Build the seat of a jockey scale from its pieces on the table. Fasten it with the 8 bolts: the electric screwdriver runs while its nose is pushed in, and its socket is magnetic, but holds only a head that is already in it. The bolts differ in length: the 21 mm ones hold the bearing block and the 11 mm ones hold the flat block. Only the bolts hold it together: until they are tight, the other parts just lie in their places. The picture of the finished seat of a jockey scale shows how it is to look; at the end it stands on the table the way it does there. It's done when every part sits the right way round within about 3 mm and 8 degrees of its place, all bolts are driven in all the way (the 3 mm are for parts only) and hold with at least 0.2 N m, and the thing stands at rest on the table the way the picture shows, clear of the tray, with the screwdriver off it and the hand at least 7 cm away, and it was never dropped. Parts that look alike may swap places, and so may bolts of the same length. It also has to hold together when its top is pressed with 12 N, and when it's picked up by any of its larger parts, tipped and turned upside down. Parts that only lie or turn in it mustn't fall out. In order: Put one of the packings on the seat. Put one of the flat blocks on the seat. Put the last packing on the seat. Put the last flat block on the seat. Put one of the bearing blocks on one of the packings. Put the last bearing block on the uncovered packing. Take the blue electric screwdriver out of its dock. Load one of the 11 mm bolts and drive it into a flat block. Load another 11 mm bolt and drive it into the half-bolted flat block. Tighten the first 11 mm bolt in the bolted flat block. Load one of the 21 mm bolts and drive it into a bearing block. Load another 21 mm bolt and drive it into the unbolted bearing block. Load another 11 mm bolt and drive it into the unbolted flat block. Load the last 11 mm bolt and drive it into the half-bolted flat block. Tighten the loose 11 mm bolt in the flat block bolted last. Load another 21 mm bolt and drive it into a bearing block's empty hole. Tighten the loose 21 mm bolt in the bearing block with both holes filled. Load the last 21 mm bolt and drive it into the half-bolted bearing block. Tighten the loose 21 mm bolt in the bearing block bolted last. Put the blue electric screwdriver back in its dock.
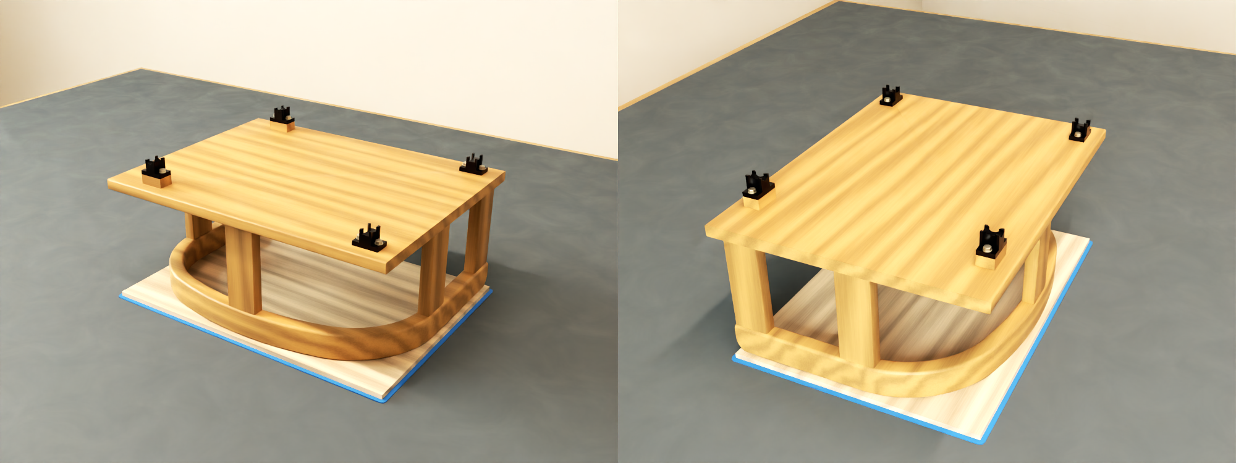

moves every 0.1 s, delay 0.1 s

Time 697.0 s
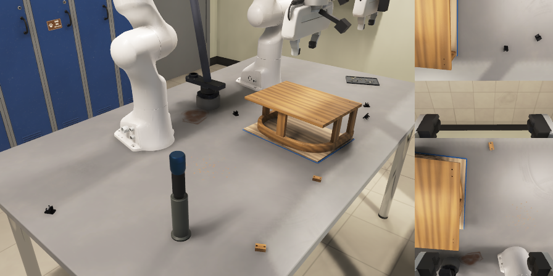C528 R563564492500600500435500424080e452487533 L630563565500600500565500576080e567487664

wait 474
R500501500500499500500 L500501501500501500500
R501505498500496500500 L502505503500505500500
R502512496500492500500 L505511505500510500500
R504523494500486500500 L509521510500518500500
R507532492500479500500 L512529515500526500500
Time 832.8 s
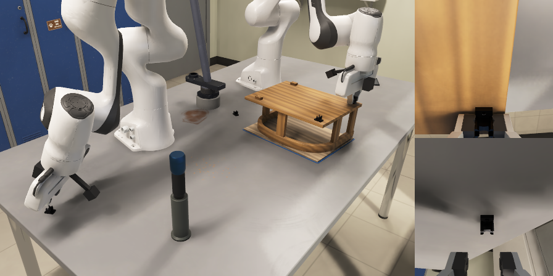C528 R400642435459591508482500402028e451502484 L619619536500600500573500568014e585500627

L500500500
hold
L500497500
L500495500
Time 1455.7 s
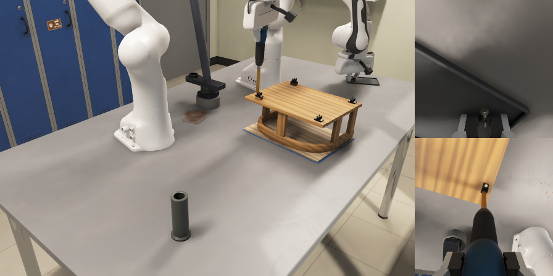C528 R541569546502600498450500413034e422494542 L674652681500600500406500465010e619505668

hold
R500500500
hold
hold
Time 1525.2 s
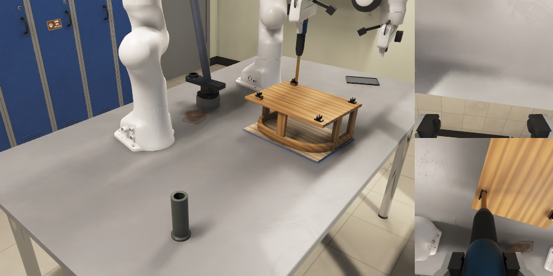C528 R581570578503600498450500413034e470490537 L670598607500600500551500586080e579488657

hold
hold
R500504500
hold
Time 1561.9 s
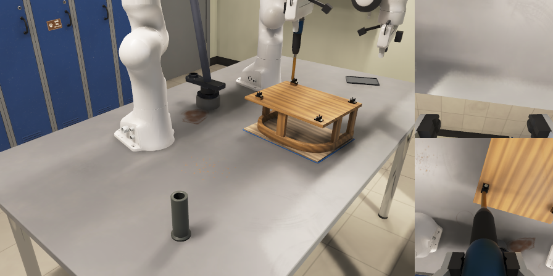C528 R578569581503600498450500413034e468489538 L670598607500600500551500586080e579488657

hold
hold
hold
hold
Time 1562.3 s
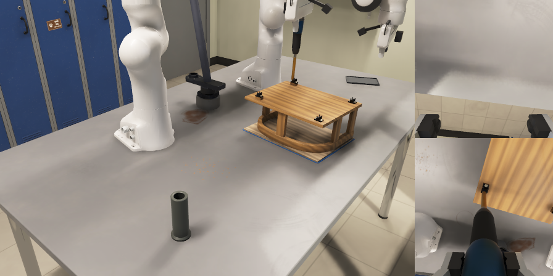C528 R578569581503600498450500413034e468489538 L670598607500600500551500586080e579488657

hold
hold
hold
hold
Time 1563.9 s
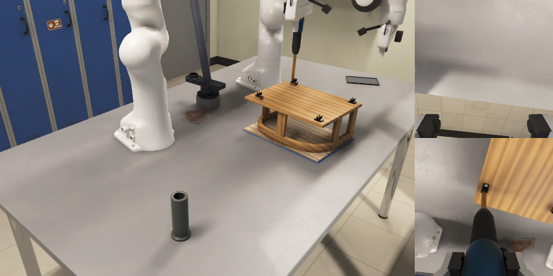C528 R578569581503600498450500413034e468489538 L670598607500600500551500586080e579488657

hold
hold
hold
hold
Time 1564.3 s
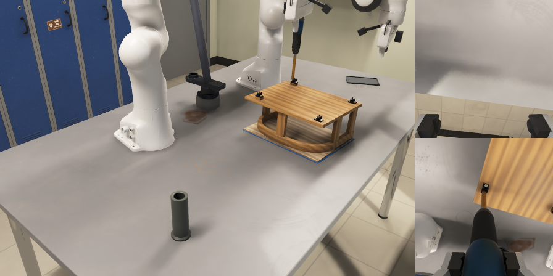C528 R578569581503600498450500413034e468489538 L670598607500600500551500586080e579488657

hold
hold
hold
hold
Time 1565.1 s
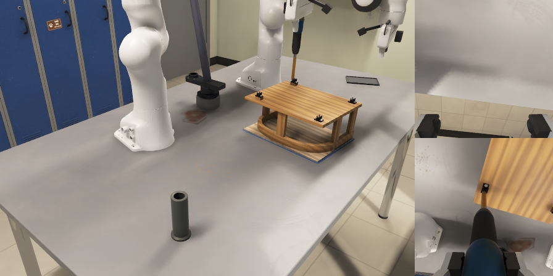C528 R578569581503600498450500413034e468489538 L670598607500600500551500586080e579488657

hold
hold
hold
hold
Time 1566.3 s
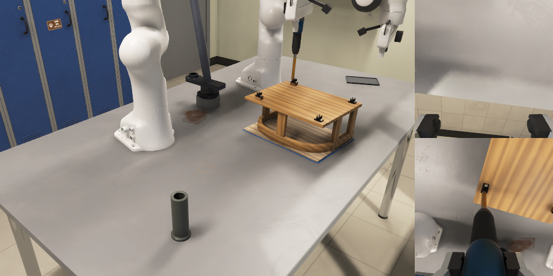C528 R578569581503600498450500413034e468489538 L670598607500600500551500586080e579488657

hold
hold
hold
hold
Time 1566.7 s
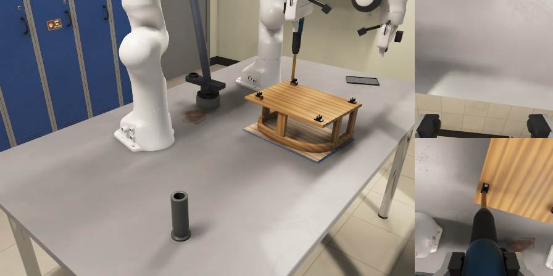C528 R578569581503600498450500413034e468489538 L670598607500600500551500586080e579488657

hold
hold
hold
hold
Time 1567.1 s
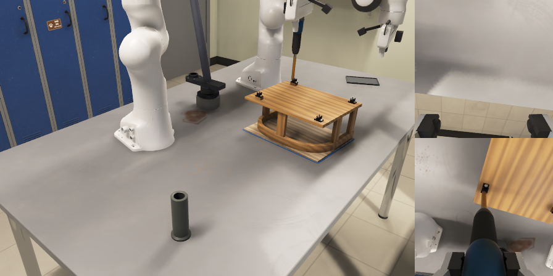C528 R578569581503600498450500413034e468489538 L670598607500600500551500586080e579488657

hold
hold
hold
hold
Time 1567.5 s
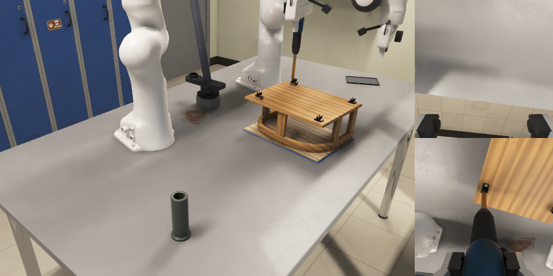C528 R578569581503600498450500413034e468489538 L670598607500600500551500586080e579488657

hold
hold
R500502500
R500504500
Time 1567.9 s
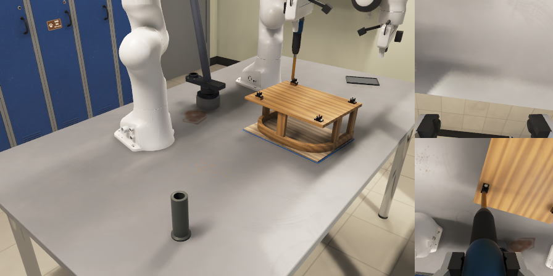C528 R578569581503600498450500413034e468489538 L670598607500600500551500586080e579488657

hold
R500504500
hold
hold
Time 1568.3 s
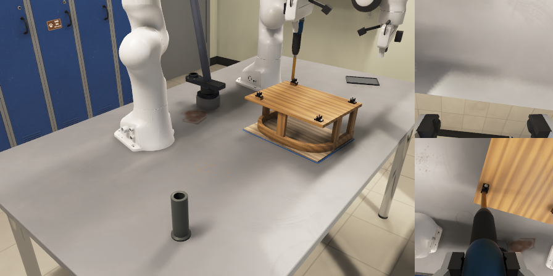C528 R578570581503600498450500413034e468489538 L670598607500600500551500586080e579488657

hold
hold
hold
hold
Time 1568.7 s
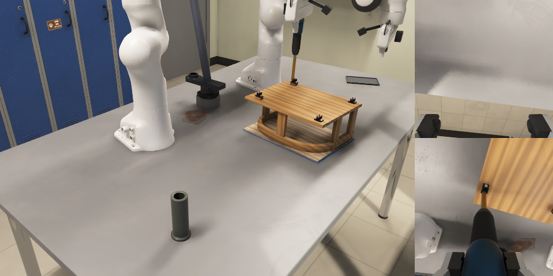C528 R578570581502600498450500413034e469489538 L670598607500600500551500586080e579488657

hold
hold
hold
hold
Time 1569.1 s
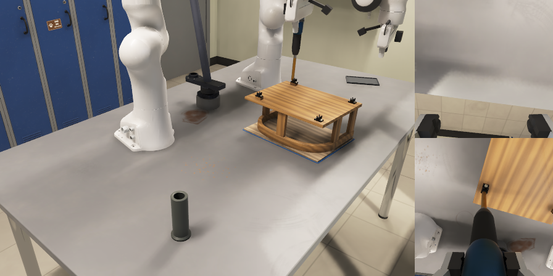C528 R578570581502600498450500413034e469489538 L670598607500600500551500586080e579488657

hold
hold
hold
hold
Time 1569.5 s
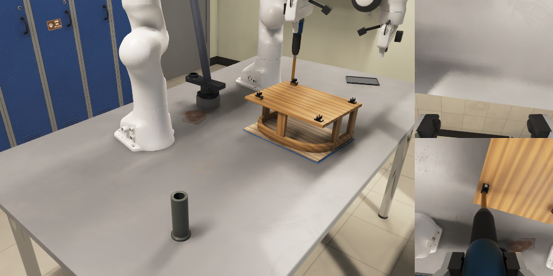C528 R578570581502600498450500413034e469489538 L670598607500600500551500586080e579488657

hold
hold
hold
hold
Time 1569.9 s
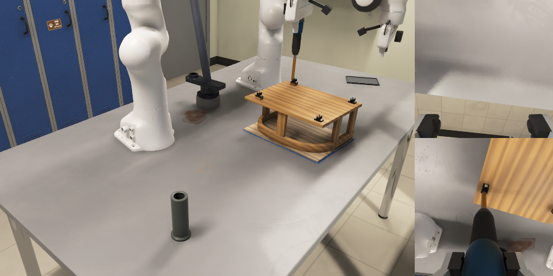C528 R578570581502600498450500413034e469489538 L670598607500600500551500586080e579488657

hold
hold
hold
hold
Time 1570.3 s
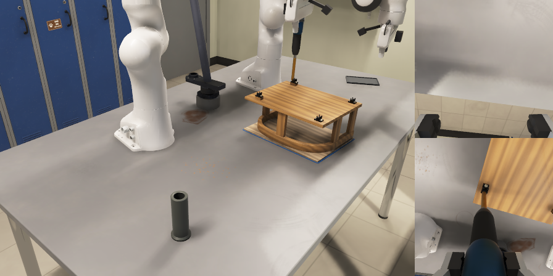C528 R578570581502600498450500413034e469489538 L670598607500600500551500586080e579488657

hold
hold
hold
hold
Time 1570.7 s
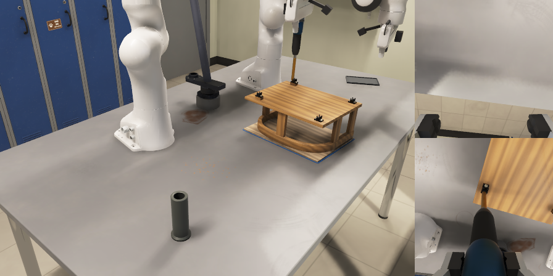C528 R578570581502600498450500413034e469489538 L670598607500600500551500586080e579488657

hold
hold
hold
hold
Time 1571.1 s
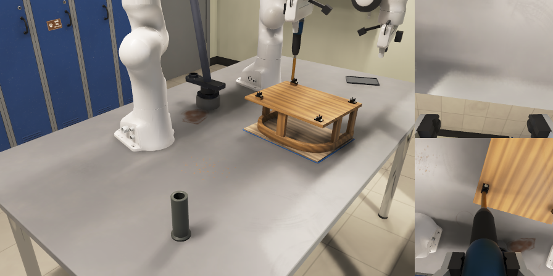C528 R578570581502600498450500413034e469489538 L670598607500600500551500586080e579488657

hold
hold
hold
hold
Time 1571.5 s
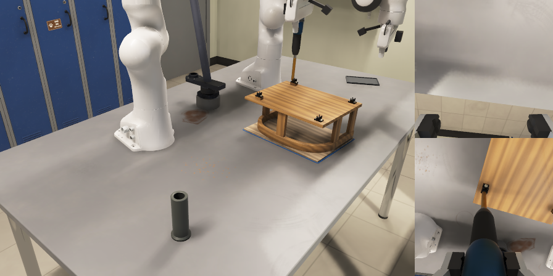C528 R578570581502600498450500413034e469489538 L670598607500600500551500586080e579488657

hold
hold
hold
hold
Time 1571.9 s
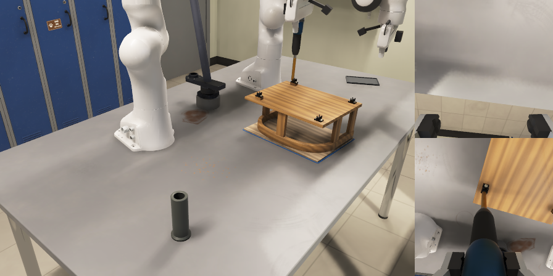C528 R578570581502600498450500413034e469489538 L670598607500600500551500586080e579488657

hold
hold
hold
hold
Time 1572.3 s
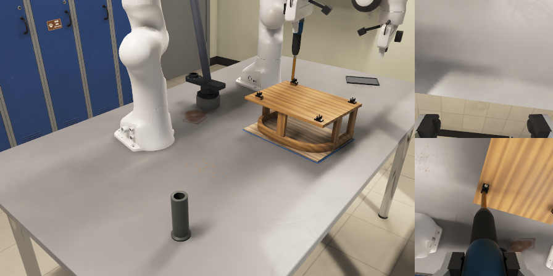C528 R578570581502600498450500413034e469489538 L670598607500600500551500586080e579488657

hold
hold
hold
hold
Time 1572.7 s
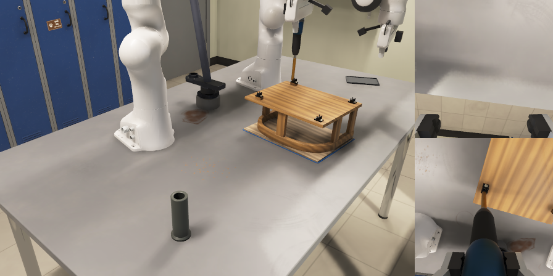C528 R578570581502600498450500413034e469489538 L670598607500600500551500586080e579488657

hold
hold
hold
hold
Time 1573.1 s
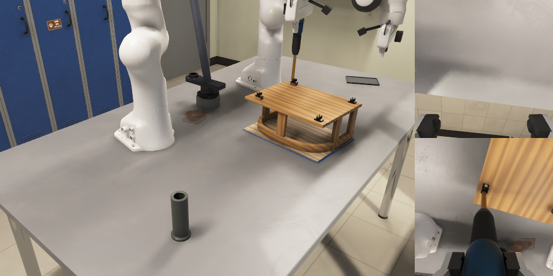C528 R578570581502600498450500413034e469489538 L670598607500600500551500586080e579488657

hold
hold
hold
hold
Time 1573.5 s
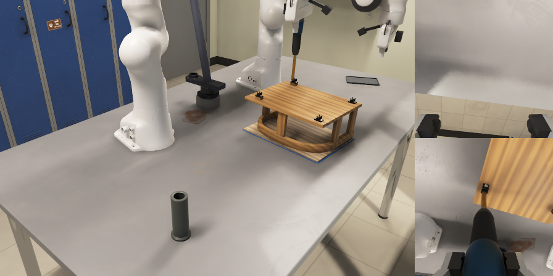C528 R578570581502600498450500413034e469489538 L670598607500600500551500586080e579488657

hold
hold
hold
hold
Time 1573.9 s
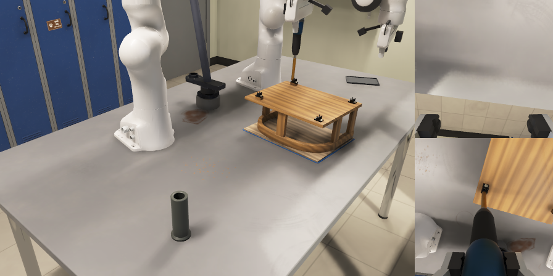C528 R578570581502600498450500413034e469489538 L670598607500600500551500586080e579488657

hold
R500503500
R500504500
R500505500
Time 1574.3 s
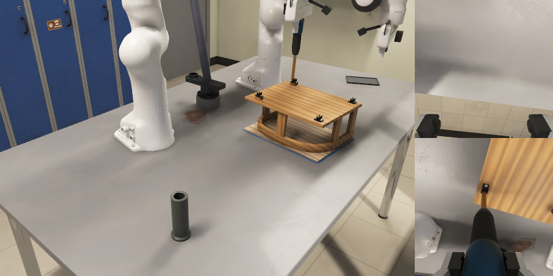C528 R578570581502600498450500413034e469489538 L670598607500600500551500586080e579488657

hold
hold
R500504499
R500505499
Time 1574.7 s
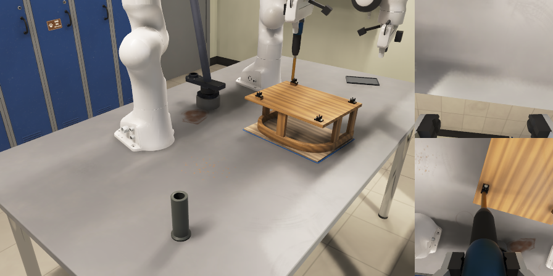C528 R578570581502600498450500413034e469489538 L670598607500600500551500586080e579488657

hold
R500505500
hold
hold
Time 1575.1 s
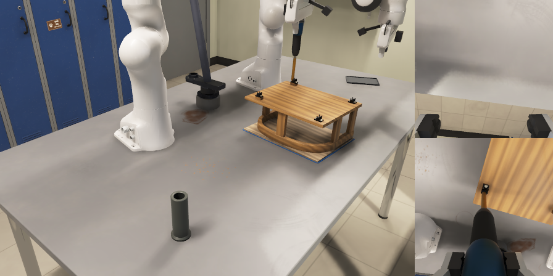C528 R578571581502600498450500413034e469489538 L670598607500600500551500586080e579488657

hold
hold
hold
hold
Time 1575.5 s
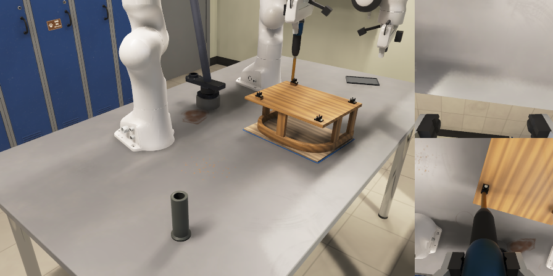C528 R578571581502600498450500413034e469490538 L670598607500600500551500586080e579488657

hold
hold
hold
hold
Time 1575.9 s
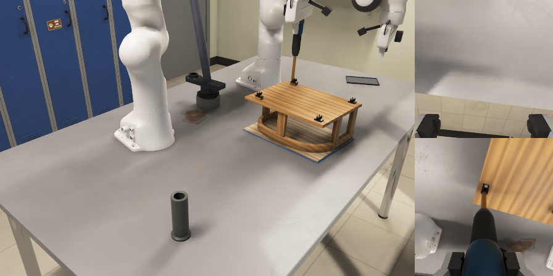C528 R578571581502600498450500413034e469490538 L670598607500600500551500586080e579488657

hold
hold
hold
hold
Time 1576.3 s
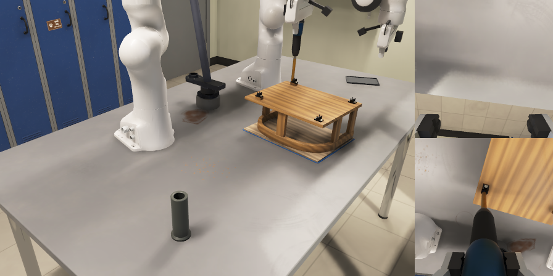C528 R578571581502600498450500413034e469490538 L670598607500600500551500586080e579488657

hold
hold
hold
hold
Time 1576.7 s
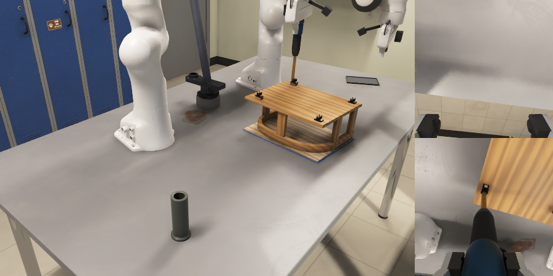C528 R578571581502600498450500413034e469490538 L670598607500600500551500586080e579488657

hold
hold
hold
hold
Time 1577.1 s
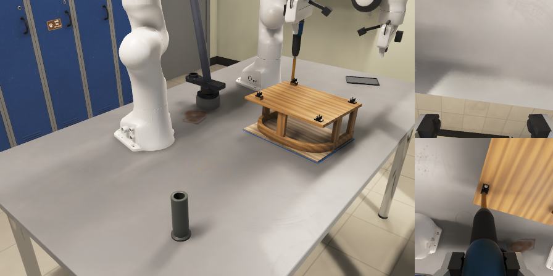C528 R578571581502600498451500413034e469490538 L670598607500600500551500586080e579488657

hold
R499503500
R499501500
R499499500
